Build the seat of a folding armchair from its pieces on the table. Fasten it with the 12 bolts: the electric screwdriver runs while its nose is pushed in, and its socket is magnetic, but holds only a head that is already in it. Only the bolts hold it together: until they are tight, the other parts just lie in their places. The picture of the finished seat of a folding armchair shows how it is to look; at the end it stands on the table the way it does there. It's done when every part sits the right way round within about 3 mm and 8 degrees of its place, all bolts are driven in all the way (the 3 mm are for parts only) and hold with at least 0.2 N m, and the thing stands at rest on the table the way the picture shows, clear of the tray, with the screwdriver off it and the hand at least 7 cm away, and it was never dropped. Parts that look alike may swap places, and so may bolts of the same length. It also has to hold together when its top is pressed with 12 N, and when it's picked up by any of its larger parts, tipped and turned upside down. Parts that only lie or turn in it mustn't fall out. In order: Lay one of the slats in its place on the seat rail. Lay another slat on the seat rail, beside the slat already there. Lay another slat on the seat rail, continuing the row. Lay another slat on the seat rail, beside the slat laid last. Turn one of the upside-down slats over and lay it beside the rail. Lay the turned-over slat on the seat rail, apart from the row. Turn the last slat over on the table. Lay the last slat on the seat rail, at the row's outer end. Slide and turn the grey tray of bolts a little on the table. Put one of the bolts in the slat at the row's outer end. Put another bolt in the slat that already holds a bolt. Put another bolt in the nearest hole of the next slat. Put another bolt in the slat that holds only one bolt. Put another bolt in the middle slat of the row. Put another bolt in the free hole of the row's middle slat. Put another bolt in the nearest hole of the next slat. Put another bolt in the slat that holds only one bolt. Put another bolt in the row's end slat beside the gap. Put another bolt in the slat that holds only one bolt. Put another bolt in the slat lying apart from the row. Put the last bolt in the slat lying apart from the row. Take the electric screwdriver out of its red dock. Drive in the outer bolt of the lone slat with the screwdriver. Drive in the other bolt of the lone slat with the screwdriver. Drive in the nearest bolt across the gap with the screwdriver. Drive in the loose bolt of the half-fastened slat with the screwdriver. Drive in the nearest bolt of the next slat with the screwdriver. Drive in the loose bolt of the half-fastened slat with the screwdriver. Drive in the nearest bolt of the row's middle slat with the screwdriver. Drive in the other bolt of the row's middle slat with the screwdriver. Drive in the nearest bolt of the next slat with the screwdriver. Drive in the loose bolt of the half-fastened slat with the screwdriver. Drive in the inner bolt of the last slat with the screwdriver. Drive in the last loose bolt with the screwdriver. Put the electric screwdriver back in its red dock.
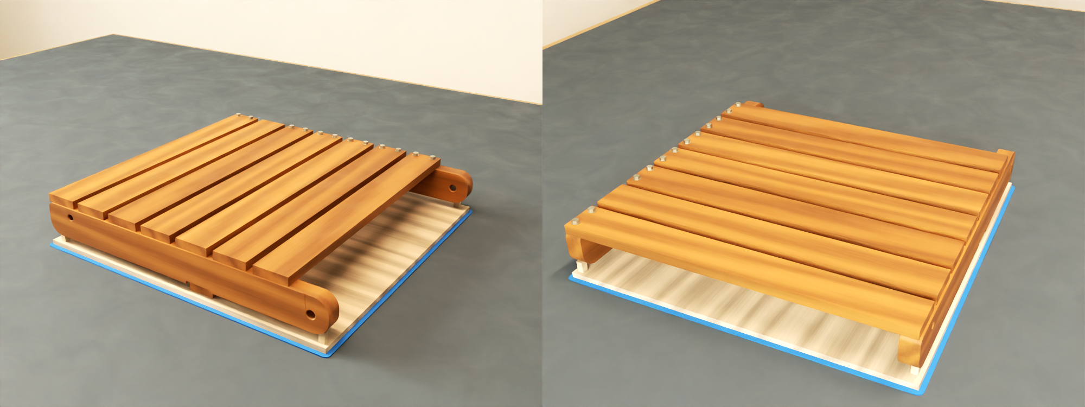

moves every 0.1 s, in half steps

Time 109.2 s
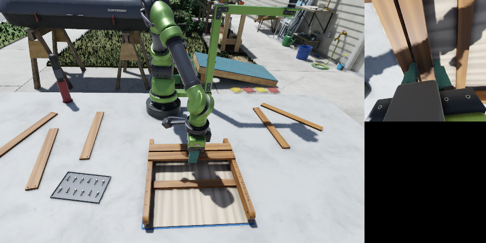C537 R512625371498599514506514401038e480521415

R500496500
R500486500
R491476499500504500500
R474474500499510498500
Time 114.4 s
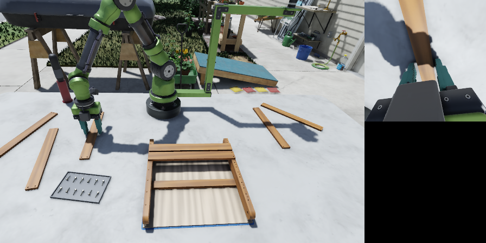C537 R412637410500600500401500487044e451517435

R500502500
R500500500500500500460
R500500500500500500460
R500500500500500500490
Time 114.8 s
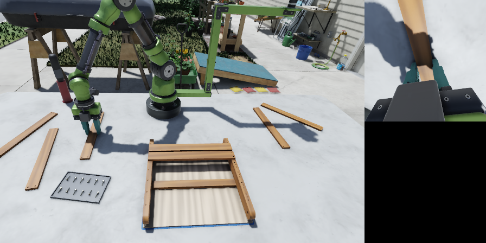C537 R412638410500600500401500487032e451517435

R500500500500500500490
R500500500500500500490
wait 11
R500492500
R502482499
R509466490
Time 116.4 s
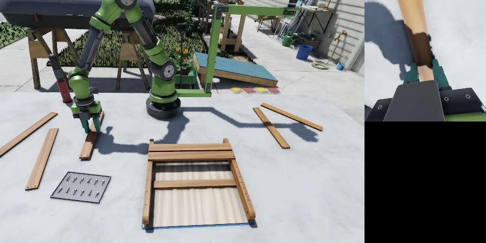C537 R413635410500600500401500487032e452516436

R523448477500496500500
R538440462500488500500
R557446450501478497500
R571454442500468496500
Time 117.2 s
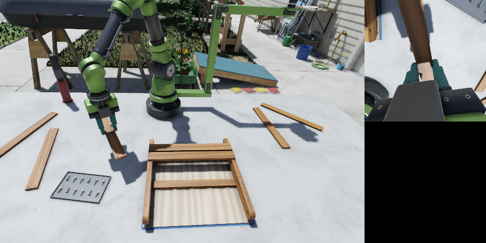C537 R440617388504600502416504447032e467510440

R589484443503456497500
R592488444503454497500
R595492447502454495500
R595494452503454497500
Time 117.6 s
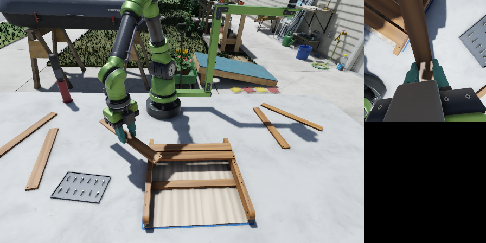C537 R460614377505600506438508422032e470511436

R594494456503454497500
R596494460503456497500
R599498463503456497500
R603502466504456498500
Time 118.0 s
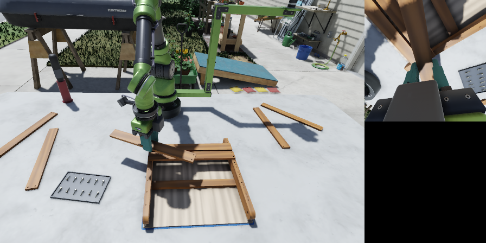C537 R481614368504599511468511406032e473514429

R600508469504456498500
R599512472504458498500
R598514476504462498500
R594520480502468499500
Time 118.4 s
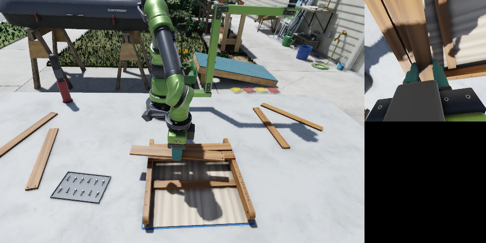C537 R502616363500599515497515401032e478519418

R583528485502476499500
R561532490500486500500
R534530494
R514520498
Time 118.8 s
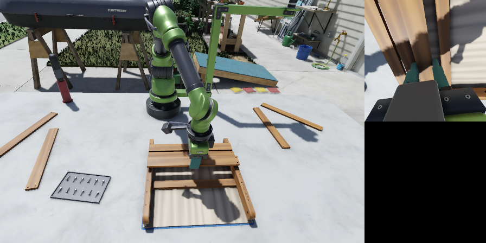C537 R513623361499599515506515401032e484524411

R503508501
R501502502
R500500500
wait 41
R500502500
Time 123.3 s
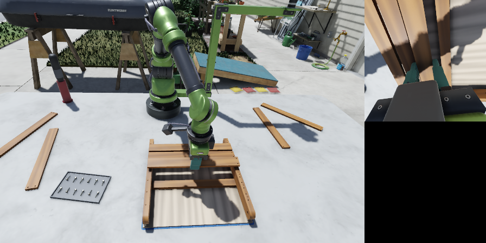C537 R514623361499599515506515401032e484524411

R497508499
R497510499
R499510498
R500506500
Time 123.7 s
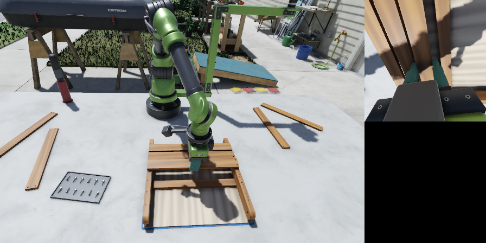C537 R513625361499599515506515401032e484525410

hold
R500500500
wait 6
R500500500500500500514
R500500500500500500506
hold
hold
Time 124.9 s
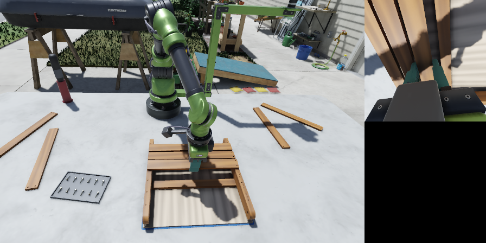C537 R513625361499599515506515401038e484525410

hold
hold
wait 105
R500492500
R500480500
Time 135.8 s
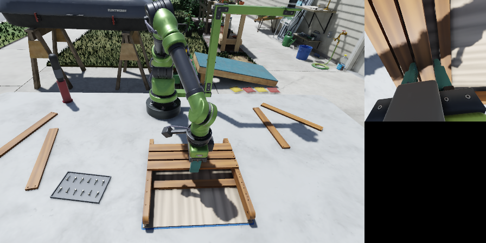C537 R513625361499599515506515401038e484525410

R484476498500506500500
R463478494498512501500
R437482490498520501500
R416488485497526499503
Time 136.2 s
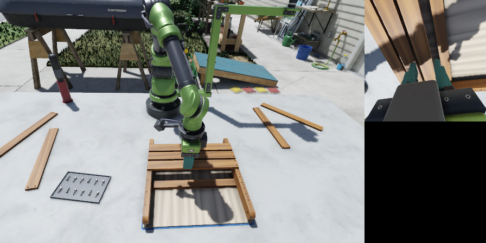C537 R506620360500599513498513401038e481522413

R403492486497530499500
R398494489496530502505
R397496493496530502500
R398498495498532501500
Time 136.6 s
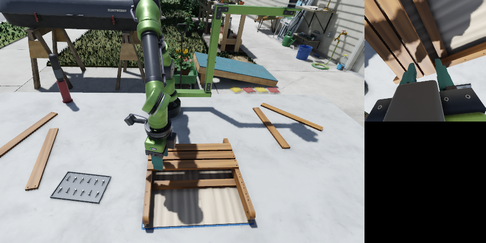C537 R485619357503599511476511404043e473520416

R398502495498530501500
R395504498496530502503
R395506503496530502500
R396506505496530502500
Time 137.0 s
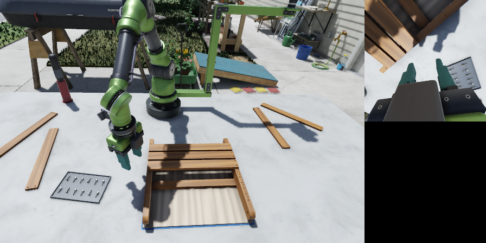C537 R462619357504600508454509411046e466521418

R396506505497530503500
R397504508497530503503
R398504515498530501500
R397506519498528501500
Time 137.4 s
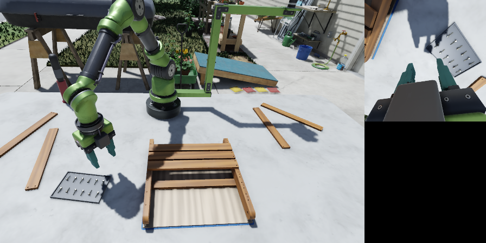C537 R440620359505600505436507424049e459522419

R398510521497528503500
R399512523497530503500
R400512525499530503500
R401510527499528503504
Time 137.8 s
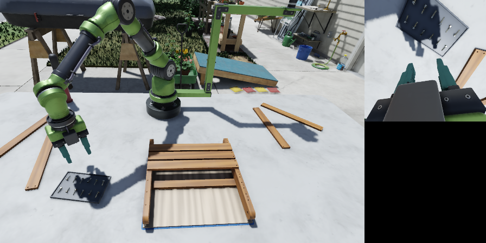C537 R418623364504600503421505439049e451525419

R401512528497528503500
R402512530497528503500
R403516532499528503500
R402522535499528503497
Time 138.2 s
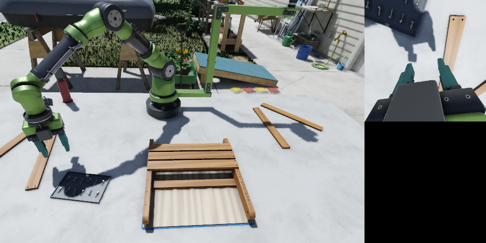C537 R397625370502600501410503457053e442530420

R411526535500526504500
R425528534500522504500
R451528523499516503500
R472526512
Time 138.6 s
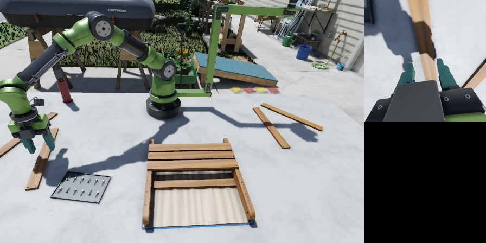C537 R381631377501600500404501473050e434537420

R491518504
R498508501500502500500
R500500500
hold
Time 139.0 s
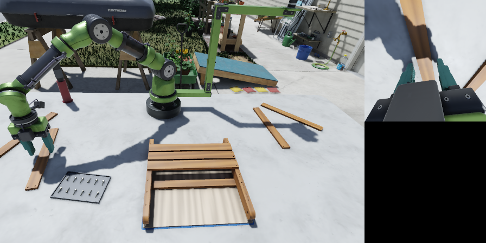C537 R380634377501600500403501474050e433538419

hold
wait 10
R500502500500500500497
R500510500500500500507
R500516500500500500504
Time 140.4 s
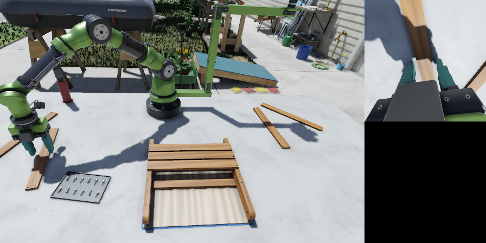C537 R380635377501600500403501474047e433539419

R501518502
R501516502
hold
hold
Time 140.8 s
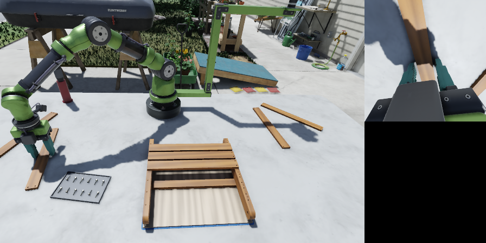C537 R380637378501600500403501474044e432540419

R500500500500500500460
R500500500500500500460
R500500500500500500490
R500500500500500500490
R500500500500500500490
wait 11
R500496500
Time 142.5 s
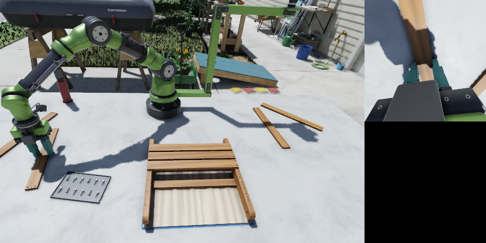C537 R380637377501600500403501474032e432540419

R502484499
R510470494
R530454483500498500500
R549444473500494500500
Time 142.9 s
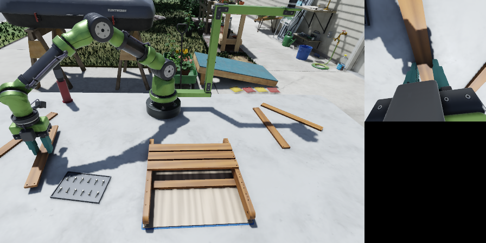C537 R383631376500600500404500474032e435536419

R568446465501486497500
R582456463501480497500
R591466464501474497500
R597472462501472497500
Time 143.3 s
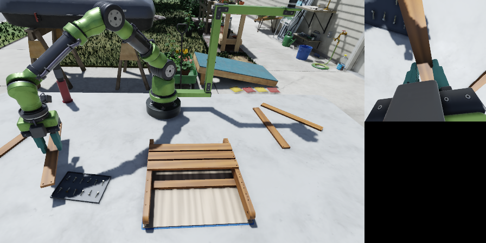C537 R400622368501600500408501461032e445528420

R597474462503470497500
R597476462503468497500
R597480463501468497500
R601484466501468497500
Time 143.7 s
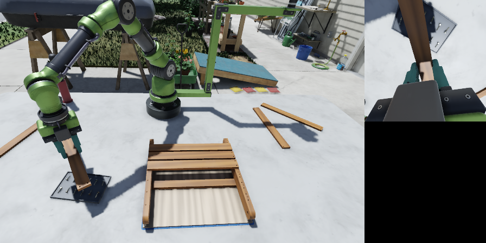C537 R420617360503600502420504441032e454524419

R602486468501466497500
R603490472503466497500
R603492476503466497500
R603494481503466497500
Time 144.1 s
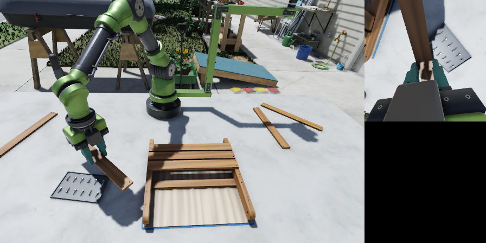C537 R443614354504600505437506422032e461522418

R603496483501466497500
R605498482502464499500
R604498485504464498500
R604500489504466498500
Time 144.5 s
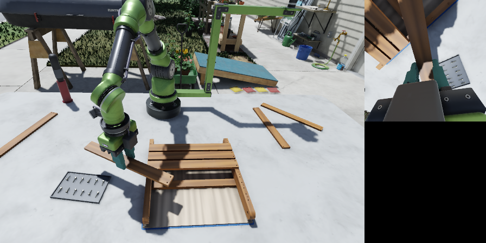C537 R465614351503600508460508409032e468522416

R603502492501466497500
R604504493501466497500
R602506496504466498500
R602508501504468498500
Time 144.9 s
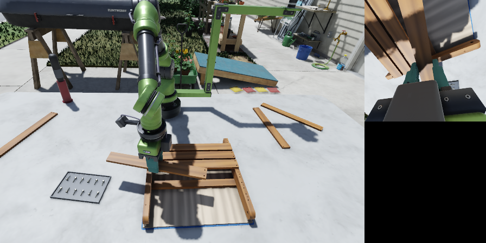C537 R487614349502599510484511402032e475523412

R605512502502470499500
R601518503502472499500
R589526506502480499500
R568530506500488500500
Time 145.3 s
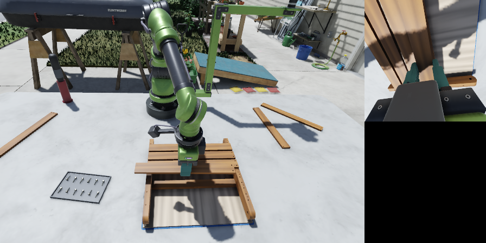C537 R508618350500599512504512401032e482527408

R541530505500494500500
R518524501
R504512500
hold
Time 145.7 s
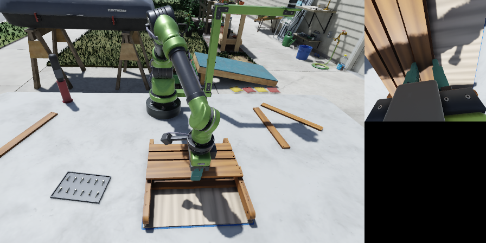C537 R514623351500599512507512401032e485529405

hold
hold
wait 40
R502504499
R502508499
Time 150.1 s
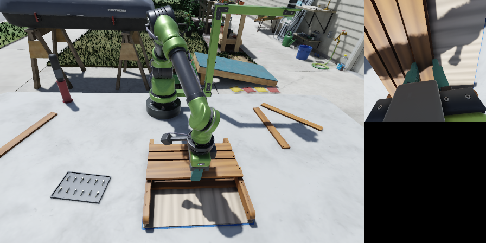C537 R514624351500599512506512401032e485529405

R500510500
R501510502
hold
hold
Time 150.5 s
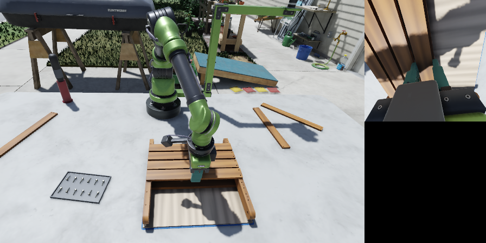C537 R514625351500599512506512401032e485530405

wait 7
R500502500500500500515
R500502500500500500506
hold
hold
hold
R500500500
hold
hold
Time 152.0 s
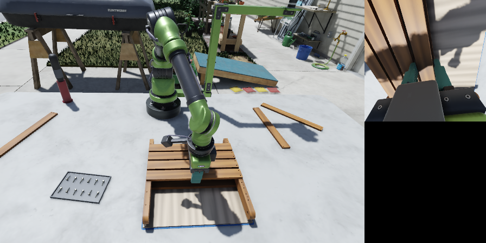C537 R514625351500599512506512401038e485530405

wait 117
R500492500
R501482502
R512476508500502500500
R532478519500506500500
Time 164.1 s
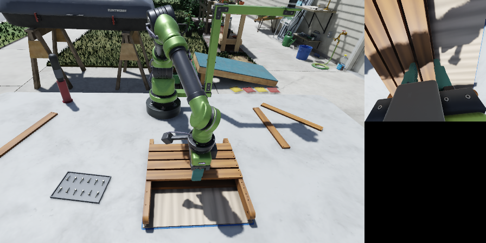C537 R515622352500599512506512401038e485528406

R558482534500510500500
R578486547498514501505
R589490556498516501500
R591492562498516501504
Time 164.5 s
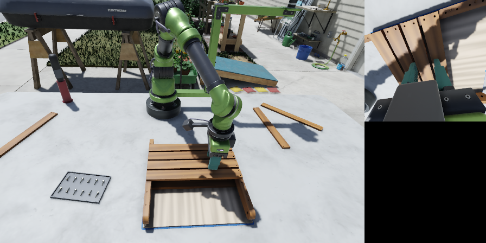C537 R530619361500599511496511401038e492525411

R591494562497516499500
R590496564497516499505
R586498566497516499500
R585500568498516501503
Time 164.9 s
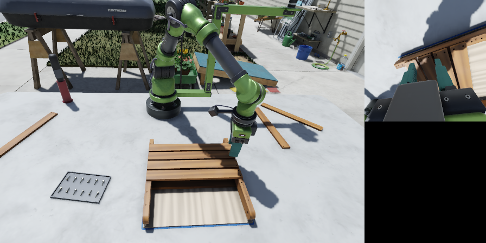C537 R549618375502600509485509402042e500523416

R583500569498516501500
R581502570498516501500
R580504571497514499500
R578504573497514499503
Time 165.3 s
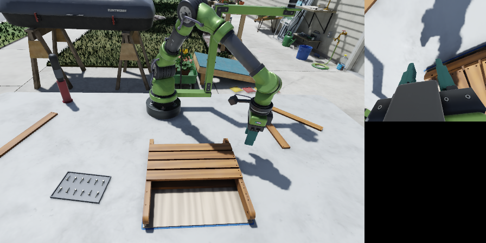C537 R567619390502600507473507404045e508523421

R574504578498516501500
R570504579498516501500
R567504582498514501500
R566506585497514499500
